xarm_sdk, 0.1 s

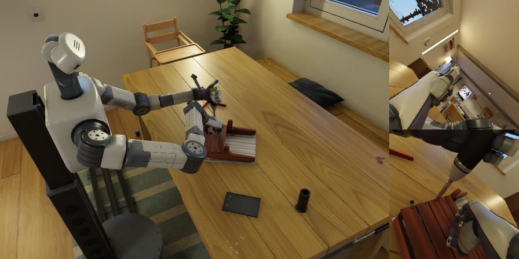R 616 35 68, 0 1 -100, 100 -5 0, 6, tips 18 32 106, 18 62 108, 7 44 74, -10 40 66, -21 39 60. L 622 71 273, -52 -82 24, -84 44 -32, 0, tips 69 -93 80, 22 -49 86, 5 -43 81, -11 -41 78, -29 -44 74. Base. Camera 132 -1002 1037, 27 73 -63, 92 -40 -7
right.set_servo_cartesian([615.9, 35.3, 67.5, 179.8, -0.4, 87.2])
right.set_gripper_position(57)
right.move_thumb(17.7, 31.6, 106.4)
right.move_index(17.8, 62.3, 108.0)
right.move_middle(6.6, 43.7, 74.0)
right.move_ring(-9.8, 39.9, 65.7)
right.move_little(-21.4, 38.6, 59.9)
left.set_servo_cartesian([622.4, 70.7, 273.2, -53.2, -66.1, 113.0])
left.set_gripper_position(0)
left.move_thumb(68.6, -93.3, 79.8)
left.move_index(21.8, -49.1, 86.2)
left.move_middle(4.8, -43.1, 81.2)
left.move_ring(-11.1, -40.9, 77.9)
left.move_little(-28.8, -44.4, 73.8)
base.move(0.0, 0.0, 0.0)

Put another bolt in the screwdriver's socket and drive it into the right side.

right.set_servo_cartesian([615.6, 35.2, 67.7, 179.8, -0.4, 87.2])
right.set_gripper_position(58)
right.move_thumb(18.3, 31.7, 106.7)
right.move_index(17.4, 62.2, 108.0)
right.move_middle(6.5, 43.8, 73.7)
right.move_ring(-9.9, 40.0, 65.5)
right.move_little(-21.2, 39.1, 59.5)
left.set_servo_cartesian([621.9, 70.2, 273.5, -53.9, -66.3, 113.7])
left.move_thumb(64.7, -95.4, 80.1)
left.move_index(21.8, -48.4, 83.3)
left.move_middle(4.9, -43.2, 76.4)
left.move_ring(-11.1, -40.8, 74.3)
left.move_little(-28.8, -44.1, 72.3)
base.move(0.0, 0.1, 0.0)
